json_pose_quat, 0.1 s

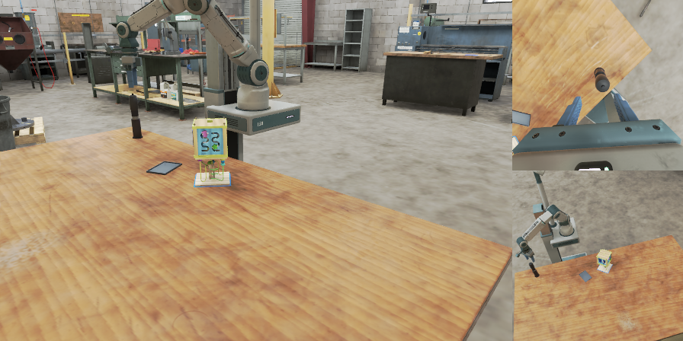R -301 -393 1011, -3 0 -100, -75 66 2, 60. Base. Camera 1285 -1206 1231, -66 66 -35, 71 71 0
{"arm": {"position": [-0.301, -0.393, 1.011], "rotation": [0.012, 0.411, -0.911, -0.007], "gripper": 0.060}, "base": [0.000, 0.000, 0.000]}

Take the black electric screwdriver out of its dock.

{"arm": {"position": [-0.314, -0.393, 0.997], "rotation": [0.001, 0.394, -0.919, -0.003]}}
